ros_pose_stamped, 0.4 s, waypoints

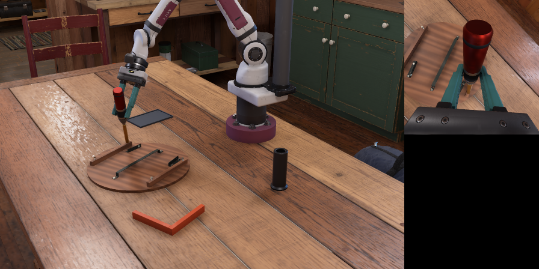R 440 -60 912, 51 30 -81, 65 -75 14, 30. Camera 964 1347 1509, -45 -79 -41, -86 50 -2
pose: {position: {x: 0.4401, y: -0.0602, z: 0.9115}, orientation: {x: -0.883, y: -0.354, z: -0.305, w: 0.045}}
gripper: {position: 0.0304}

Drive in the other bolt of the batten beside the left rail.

pose: {position: {x: 0.4472, y: -0.0517, z: 0.9216}, orientation: {x: -0.885, y: -0.358, z: -0.297, w: 0.036}}
gripper: {position: 0.0000}
